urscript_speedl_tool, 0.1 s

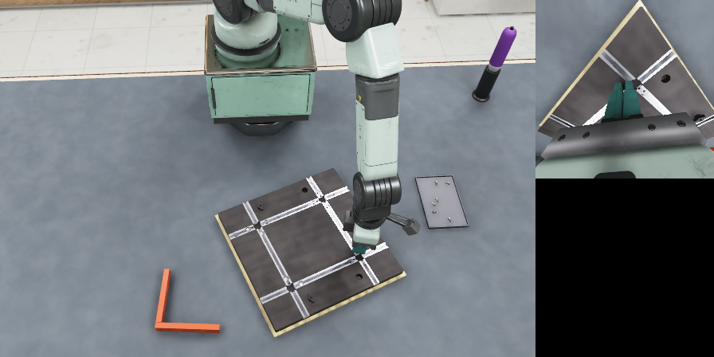R 204 1035 561, 0 100 0, -16 0 -99, 6. Camera 1071, 0 81 58, 100 0 0

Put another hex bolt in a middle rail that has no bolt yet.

speedl(in_tool([0.000, 0.000, 0.000, 0.00, 0.00, 0.00]), a=5)
rq_move(237)
